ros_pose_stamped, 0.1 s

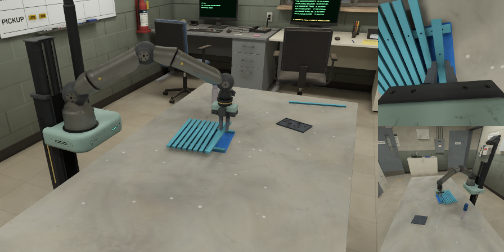R 664 260 55, 0 1 -100, 100 5 0, 17. Base. Camera 1149 -1070 725, -41 81 -42, 90 44 -2
pose: {position: {x: 0.6636, y: 0.2604, z: 0.0546}, orientation: {x: -0.690, y: -0.724, z: -0.006, w: 0.003}}
gripper: {position: 0.0169}
base: {forward: 0.0000, left: 0.0000, turn_left: 0.000}

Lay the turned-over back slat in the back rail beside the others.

pose: {position: {x: 0.6636, y: 0.2598, z: 0.0550}, orientation: {x: -0.690, y: -0.724, z: -0.006, w: 0.003}}
gripper: {position: 0.0108}
base: {forward: -0.0012, left: 0.0305, turn_left: 0.000}
